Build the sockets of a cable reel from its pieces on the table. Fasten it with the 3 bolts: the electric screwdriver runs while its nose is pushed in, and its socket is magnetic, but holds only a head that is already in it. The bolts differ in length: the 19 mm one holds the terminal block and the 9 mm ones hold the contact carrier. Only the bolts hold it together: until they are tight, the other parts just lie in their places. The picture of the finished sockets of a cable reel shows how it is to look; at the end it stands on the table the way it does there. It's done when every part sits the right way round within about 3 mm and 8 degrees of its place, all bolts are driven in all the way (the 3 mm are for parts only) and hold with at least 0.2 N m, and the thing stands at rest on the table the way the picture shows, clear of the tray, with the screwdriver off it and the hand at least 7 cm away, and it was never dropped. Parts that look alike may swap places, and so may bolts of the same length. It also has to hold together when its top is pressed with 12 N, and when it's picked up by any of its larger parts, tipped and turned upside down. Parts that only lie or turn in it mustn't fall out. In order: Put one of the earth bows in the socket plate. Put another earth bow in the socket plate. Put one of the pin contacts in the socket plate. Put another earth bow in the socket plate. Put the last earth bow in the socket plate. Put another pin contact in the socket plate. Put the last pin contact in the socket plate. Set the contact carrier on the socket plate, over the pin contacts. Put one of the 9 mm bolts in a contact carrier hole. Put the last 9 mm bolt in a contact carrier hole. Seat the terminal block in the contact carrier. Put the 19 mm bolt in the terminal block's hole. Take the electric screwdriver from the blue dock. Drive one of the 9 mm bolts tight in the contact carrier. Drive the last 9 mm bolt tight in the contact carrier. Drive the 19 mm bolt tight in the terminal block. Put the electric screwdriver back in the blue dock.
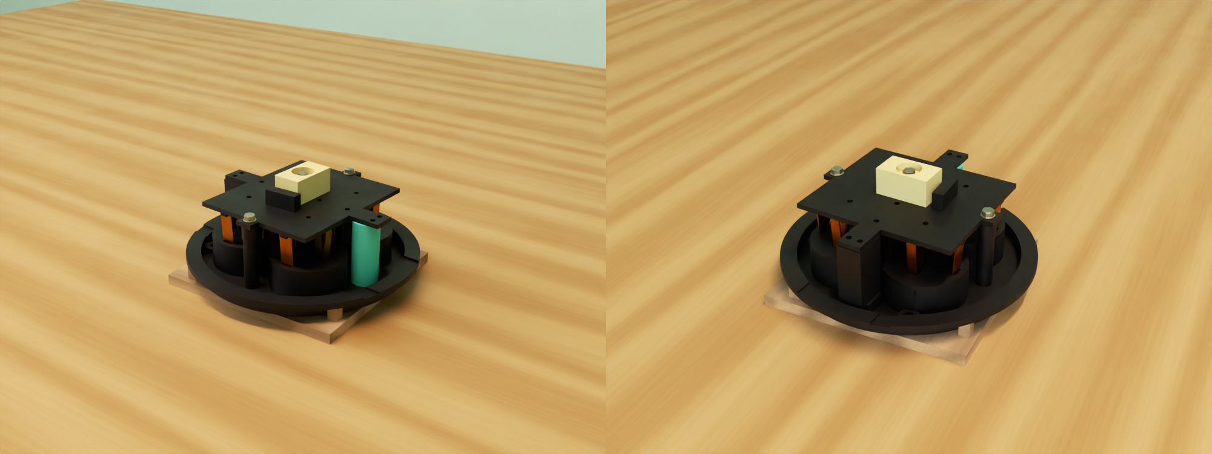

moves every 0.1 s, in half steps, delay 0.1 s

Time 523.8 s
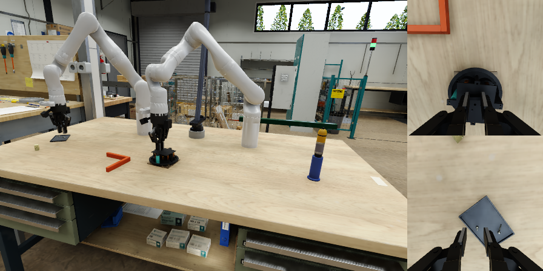C517 R307591550500600500406500533031e352448565 L455586483500600500539500592019e491463538

hold
hold
hold
hold
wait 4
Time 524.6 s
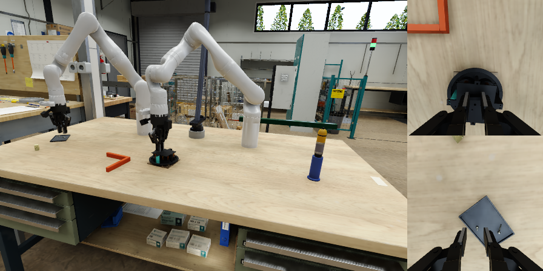C517 R307591550500600500406500533031e352448565 L455587483500600500539500592019e491463538

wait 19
L500500500500500500514
L500500500500500500509
hold
hold
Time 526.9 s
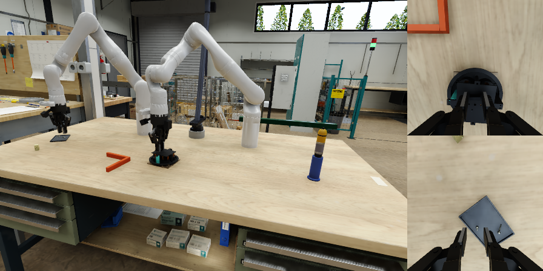C517 R307591550500600500406500533031e352448565 L455587483500600500539500592035e491463538

hold
L500496500
L500490500500500500540
L500474500500500500540
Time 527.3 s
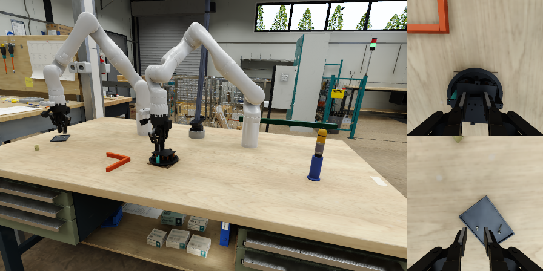C517 R307591550500600500406500533031e352448565 L455587483500600500539500592028e491463538

L498460501500500500540
L498456500500500500531
L500460498
L500470498
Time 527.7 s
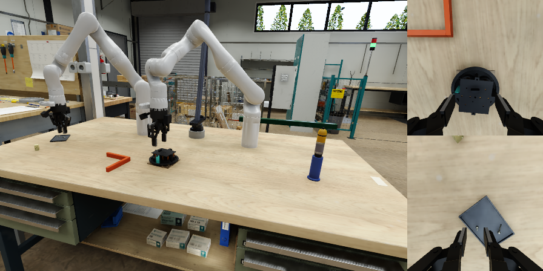C517 R307591550500600500406500533031e352448565 L455580483500600500539500592069e493460539

L500478500
L501490502
hold
L500500500
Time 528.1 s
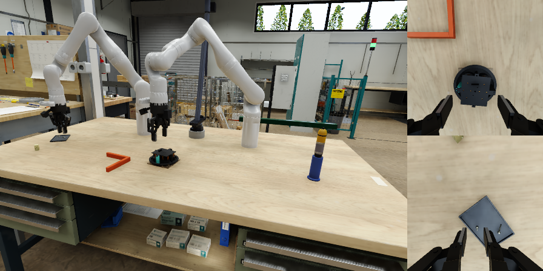C517 R307591550500600500406500533031e352448565 L455575483500600500539500592076e495458540

hold
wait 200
R500500500500500500477
R500506500
R500512502
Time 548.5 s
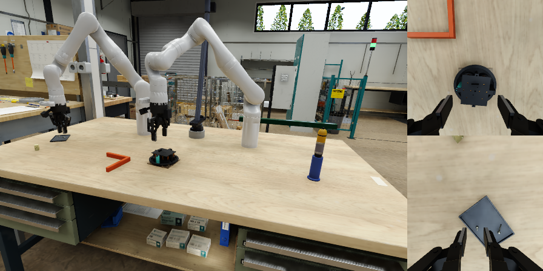C517 R307591550500600500406500533031e352448565 L455575483500600500539500592076e495458540

R501520506
R496524507
R497526505
R498520501500498500500
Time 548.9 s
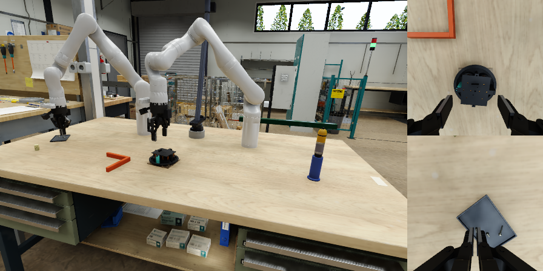C517 R307594551500600500406500533005e350450565 L455575483500600500539500592076e495458540

R498512501
R498510501
R500508502
hold
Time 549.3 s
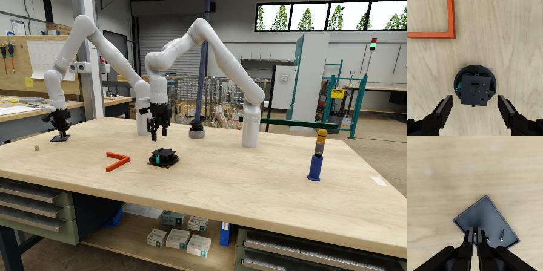C517 R306598552500600500405500532005e347452565 L455575483500600500539500592076e495458540

R496500499500500500497
R492500498
R487502495
R487504495500500500507
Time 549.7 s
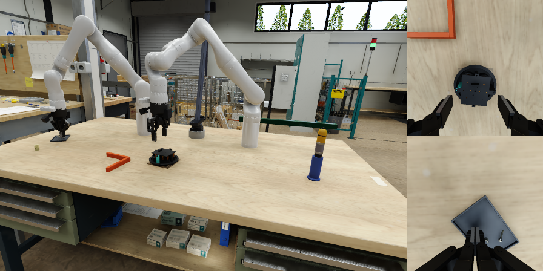C517 R305597551500600500405500532000e347452565 L455575483500600500539500592076e495458540

R484504496500500500500
R506500501
hold
R510500502
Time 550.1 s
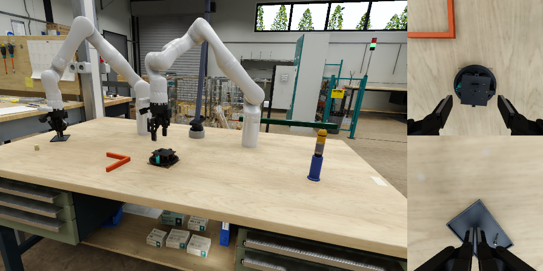C517 R303598551500600500405500532004e346453564 L455575483500600500539500592076e495458540

hold
hold
hold
hold
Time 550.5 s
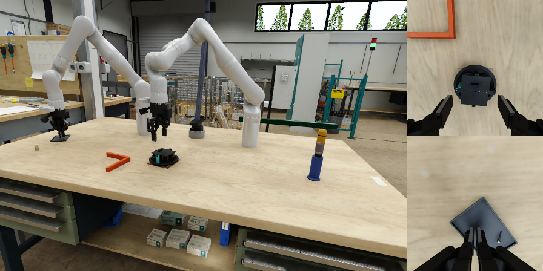C517 R305597551500600500405500532004e347453565 L455575483500600500539500592076e495458540

hold
R500500500500500500522
R500496500
R499490498
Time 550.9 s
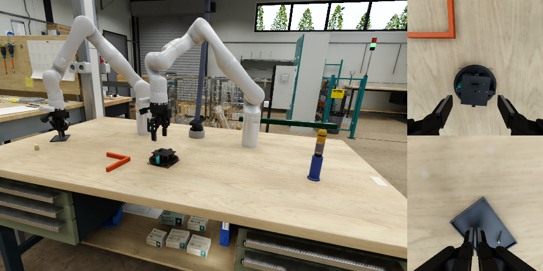C517 R305597551500600500405500532004e347453565 L455575483500600500539500592076e495458540

R493480496
R487476493
R487480493
R491488494
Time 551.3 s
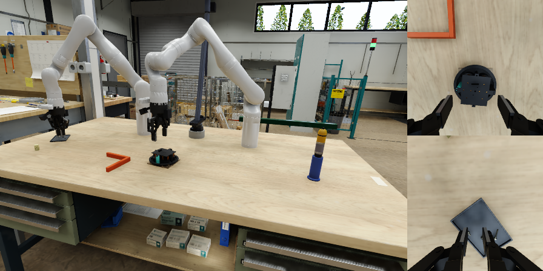C517 R303594550500600500405500532026e348451565 L455575483500600500539500592076e495458540

hold
hold
hold
hold
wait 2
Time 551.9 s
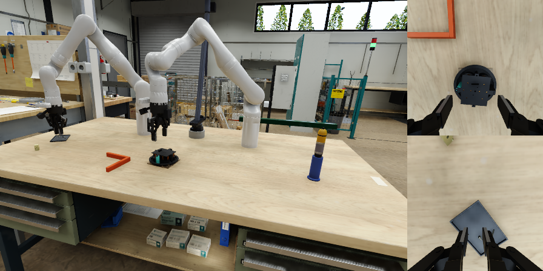C517 R302592550500600500405500532026e349451565 L455575483500600500539500592076e495458540

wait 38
R500498500500500500489
R500500502
R500502502500496500500
R499504506500490500500
R500504508500484500500
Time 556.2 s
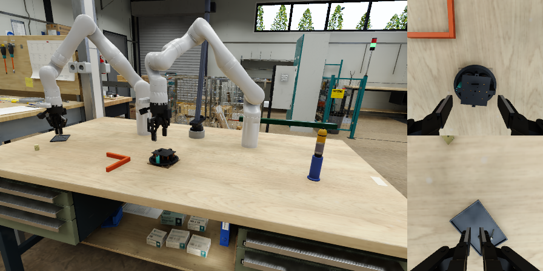C517 R302593550500600500405500530015e349451565 L455575483500600500539500592076e495458540

R499504512500478500500
R502506511500472500500
R501508513500468500500
R501508515500468500500
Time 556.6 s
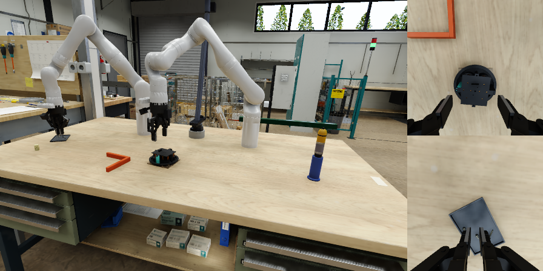C517 R302594552500600500401500513015e347451568 L455575483500600500539500592076e495458540

R501508513500472500500
R500506510500478500500
R501510506498484500500
R501516506500488500500
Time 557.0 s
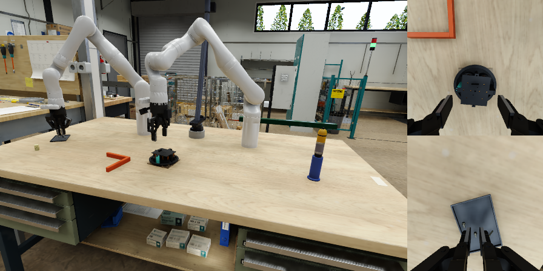C517 R302595555500600500400500494015e346452571 L455575483500600500539500592076e495458540

R503520503
R500516500500496500500
R498510501
hold
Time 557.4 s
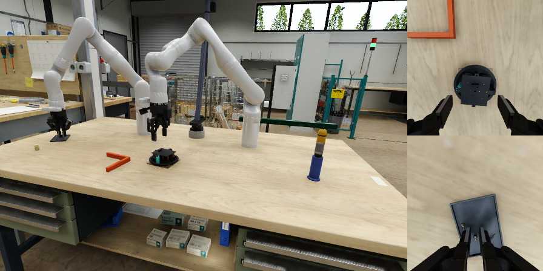C517 R302599555500600500401500489015e343454572 L455575483500600500539500592076e495458540

hold
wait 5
R500500500500500500485
hold
hold
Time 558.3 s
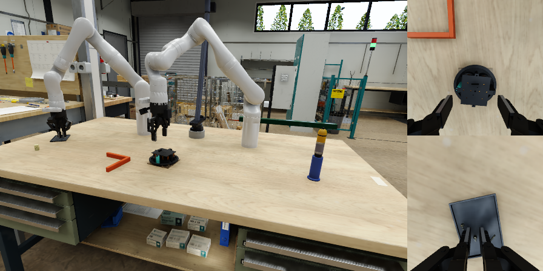C517 R302599555500600500401500489015e343454572 L455575483500600500539500592076e495458540

hold
hold
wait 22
R500492500 L505498497
R500482500 L512496493501500504500
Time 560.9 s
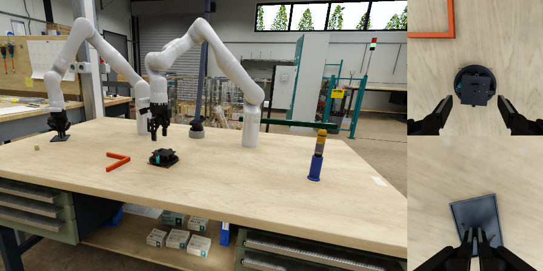C517 R302599555500600500401500489006e343454572 L455575483500600500539500592076e495458540

R502464499 L528492486504498509500
R510448494498498500500 L544488480505496512500
R534446479494492499500 L560482473507496516500
R564462464488484497500 L572476466508496520500
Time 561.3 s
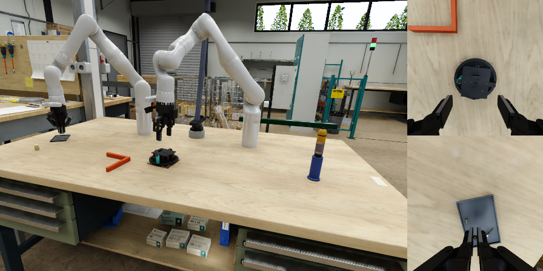C517 R304590554500600499401499488006e347450574 L462573480494600503538500593076e500454536

R585478454486478497500 L583474460509494523500
R591484454484476496500 L585474461511494525500
R593488452485476494500 L585474461509496525500
R592492450483476494500 L585472461509496525500
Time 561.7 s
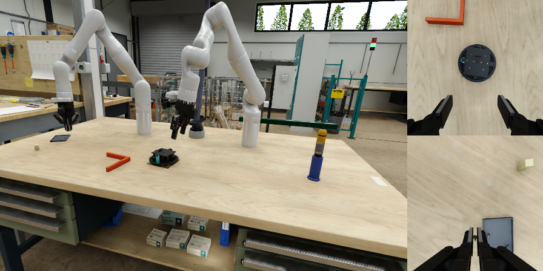C517 R321586545503599490404500473006e356443578 L479568471477597508534500594076e516444525

R590492449483476494500 L585472463509494525500e563482451
R594492450483476492500 L586474459509494525500
R596490451485476492500 L583474460509494523500
R598490451485476492500 L581474460509494523500
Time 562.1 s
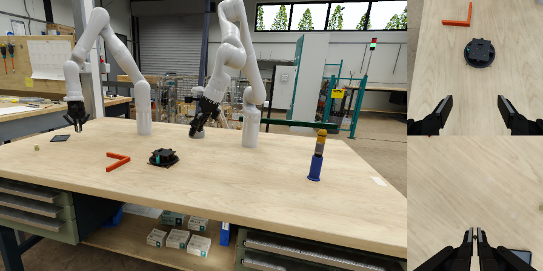C517 R340584535510598480410500456006e360440582 L497562463460591512531501595076e530439515

R598492451486476490500 L574476464507496522500
R595492453486476490500 L568480465506496520500
R594492450486476489500 L555486474507498516500
R594492450486476489500 L544488480505498514500
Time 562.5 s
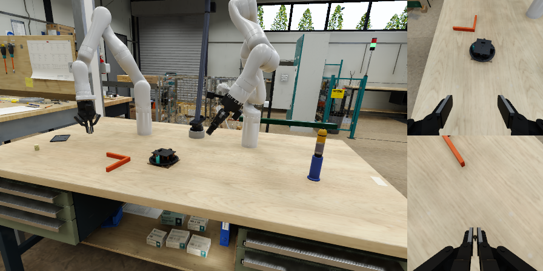C517 R360582525519595474419500441006e361439584 L512557456446583515528501596076e540440504

R594492450486476489500 L532492487504498509500
R596494451487476487500 L521496491503498507500
R594492448487476487500 L509498496
R596490449489474487500
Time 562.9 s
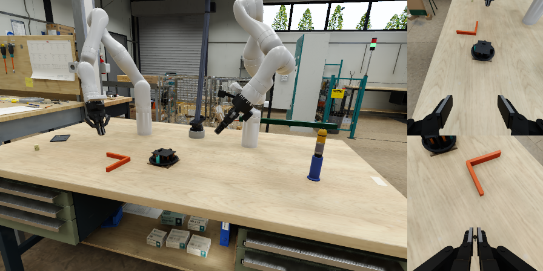C517 R380581514531590470430500428006e357442582 L518556453441579516527500596076e545442497

R596490451489476487500e472524463
R595490453489476485500
R595492455489476485500
R592492452491476486500
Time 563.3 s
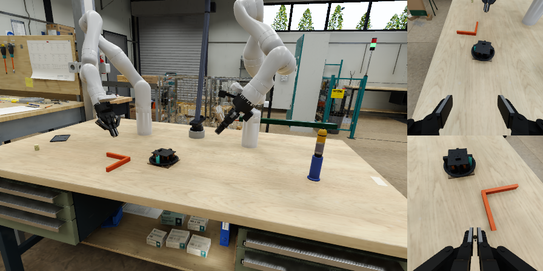C517 R400579504545584470445500417006e351447574 L518555453441579516527500596076e545442497

R590490451491476486500
R587488453491476486500
R591488454493476484500
R594490450493476484500
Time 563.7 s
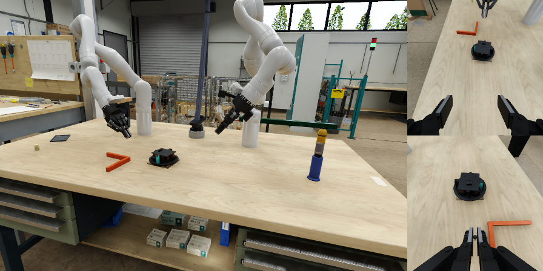C517 R419577494558578475460500408006e346455561 L518555453441579516527500596076e545442497

R596492451495476485500e500546414
R593492452495478485500
R586496457495478485500
R577500461495480486500
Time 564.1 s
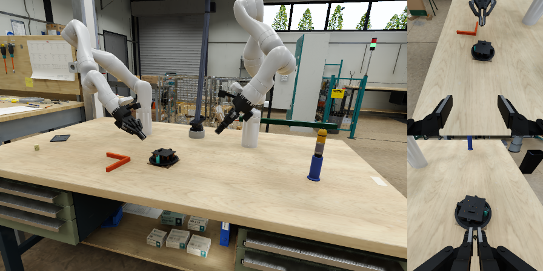C517 R439575484570570483476500403006e345464544 L518555453441579516527500596076e545442497

R558514473498486491500
R532530485499492494500
R512534495
R500526498
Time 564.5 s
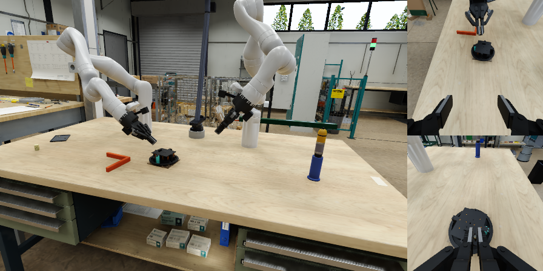C517 R449579479575565490486500401006e346475530 L518555453441579516527500596076e545442497

R498514500
hold
hold
hold
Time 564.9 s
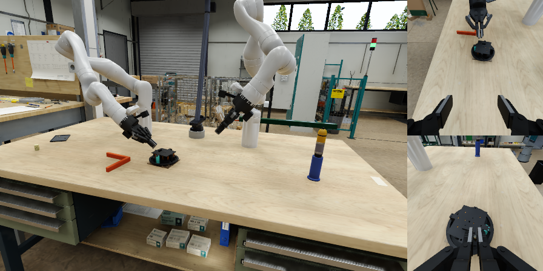C517 R449582479575565489486500401006e344479528 L518555453441579516527500596076e545442497

hold
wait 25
R502500500
R508500500
R518502500
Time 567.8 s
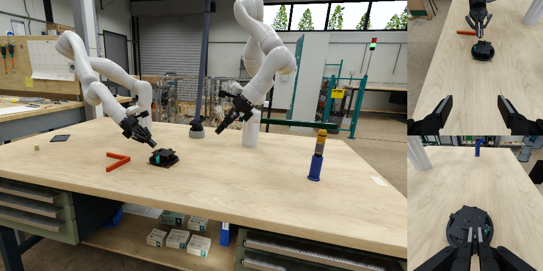C517 R449581479575565489485500401006e345479529 L518555453441579516527500596076e545442497

R534504496
R547504493501502502500
R558502491
R562502488501504502500
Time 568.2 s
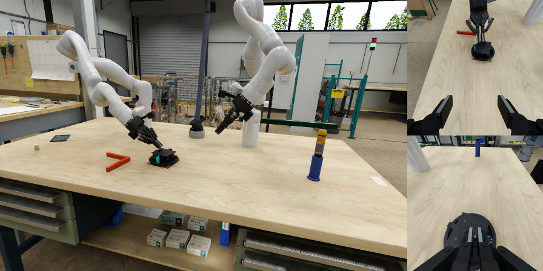C517 R457582478575565489485501401006e348479524 L518555453441579516527500596076e545442497

R558504489
R549504491
R532508493500502500500
R521510497
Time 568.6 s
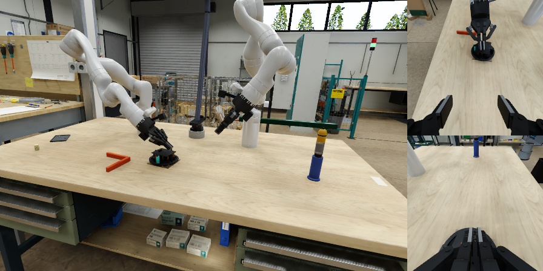C517 R468583476574566489484502401006e357479517 L518555453441579516527500596076e545442497

R508512500
R502512500
R500508500
R500506500
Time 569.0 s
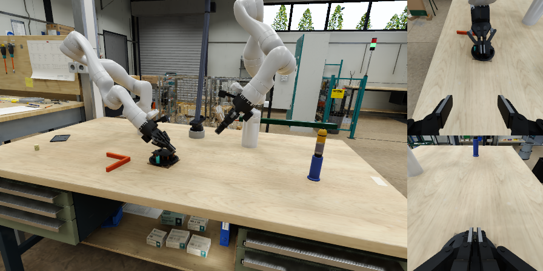C517 R470586476574566488483502401006e359481514 L518555453441579516527500596076e545442497

hold
R500504500500500498500
R500504500499500496500
R500504502498500491500
R500504502498500483500
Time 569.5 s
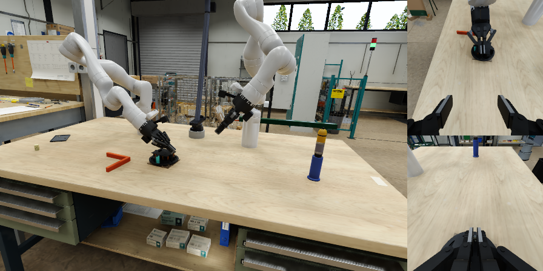C517 R470586476575565488483502401006e357483514 L518555453441579516527500596076e545442497

R496504501498500475500
R494502501495500468500
R494502501495500468500
R496502499498500475500e446602520
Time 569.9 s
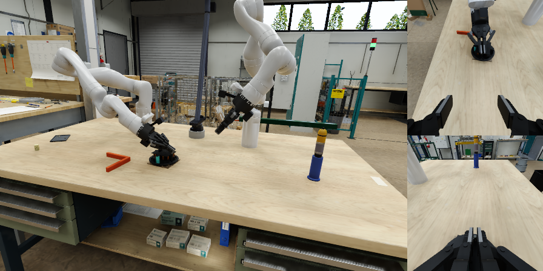C517 R469586476585552487484502401006e343502516 L518555453441579516527500596076e545442497

R496502499498500483500
hold
hold
hold
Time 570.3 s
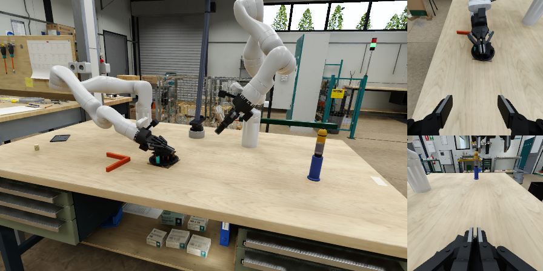C517 R469587476591540486484503401006e334518520 L518555453441579516527500596076e545442497

hold
hold
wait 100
R500500500500500498515
R500500500500500498507
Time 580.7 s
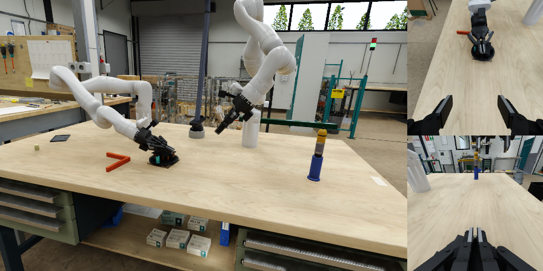C517 R469587476591540486484502401006e334518520 L518555453441579516527500596076e545442497

hold
hold
hold
hold
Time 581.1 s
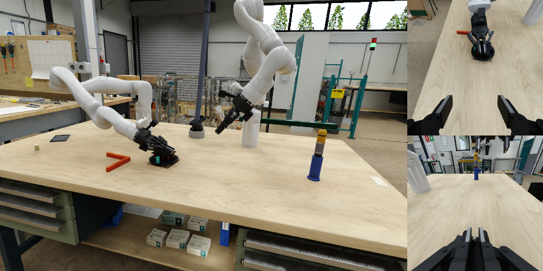C517 R469587476591539486484503401014e334519520 L518555453441579516527500596076e545442497

R500496500
R500488502
R498476501
R489466502
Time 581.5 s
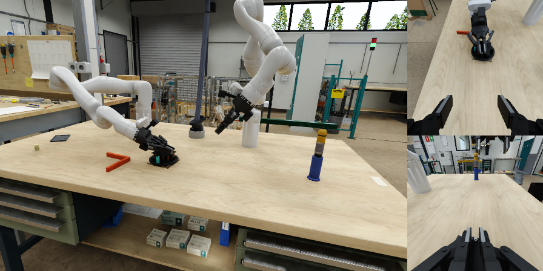C517 R469586476591539486484503401013e334518520 L518555453441579516527500596076e545442497

R476456505500502502517
R460450511
R444454520501506506500
R423474529503514513500
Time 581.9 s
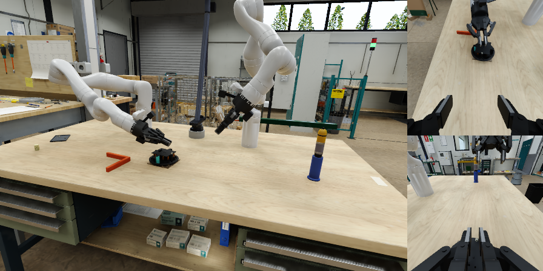C517 R464577477591540485483502402017e332509525 L518555453441579516527500596076e545442497

R413492539504518517500
R404504541504522517500e477420597
R405504543504522517500
R407504544506522518500
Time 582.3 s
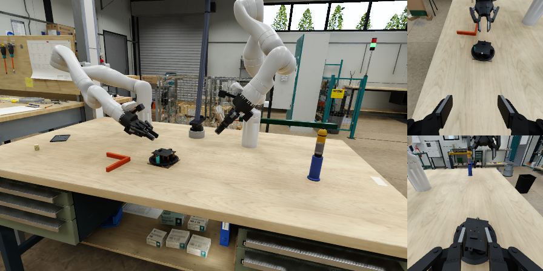C517 R446574485583550475471502404030e326492543 L518555453441579516527500596076e545442497

R407502544508520518500
R407502544508520518500
R408502542508522518500
R409504544510522517500
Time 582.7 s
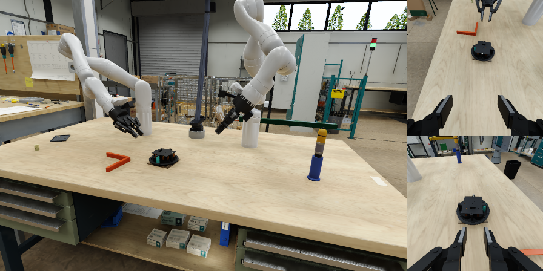C517 R427574494571561466455502411030e326475564 L518555453441579516527500596076e545442497

R407504544510522517500
R407506544510520517500
R409506544512520517500
R405506543513522515500
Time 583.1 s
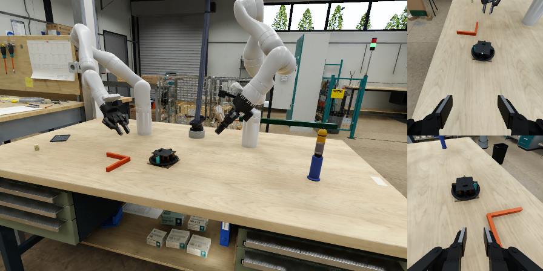C517 R408575503557571460442501419030e334461582 L518555453441579516527500596076e545442497

R405504543513522515500
R405502543513520515500e565444536
R410500542515520514500
R410502542515522514500
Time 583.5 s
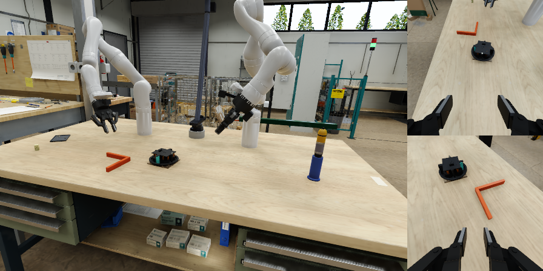C517 R388576513542581459429501429030e346450594 L518555453441579516527500596076e545442497

R410504542515522514500
R408504542516522512500
R408504542516522512500
R405504543518522512500
